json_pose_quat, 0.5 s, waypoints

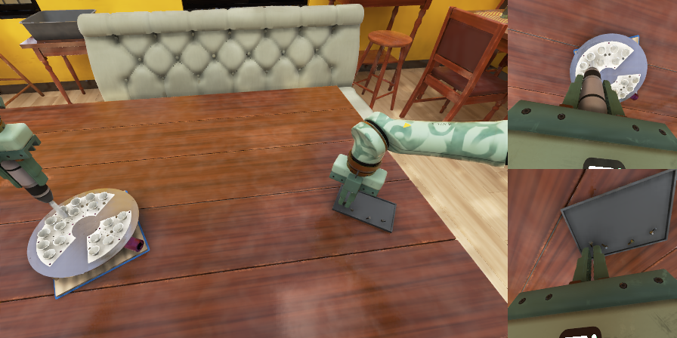R 528 -301 787, -4 4 -100, -65 -76 -1, 6. L 573 395 928, 1 0 -100, 1 -100 0, 32. Base. Head -8 46. Camera 175 -12 1304, 69 -10 -71, -14 -99 0
{"right": {"position": [0.528, -0.301, 0.787], "rotation": [0.011, -0.938, 0.347, 0.023], "gripper": 0.006}, "left": {"position": [0.573, 0.395, 0.928], "rotation": [0.001, -1.000, -0.003, -0.003], "gripper": 0.032}, "base": [0.000, 0.000, 0.000], "head": [-0.140, 0.796]}

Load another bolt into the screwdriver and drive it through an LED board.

{"right": {"position": [0.527, -0.300, 0.774], "rotation": [0.011, -0.938, 0.346, 0.023], "gripper": 0.008}, "left": {"position": [0.573, 0.395, 0.925], "rotation": [0.000, -1.000, -0.003, -0.002], "gripper": 0.022}}
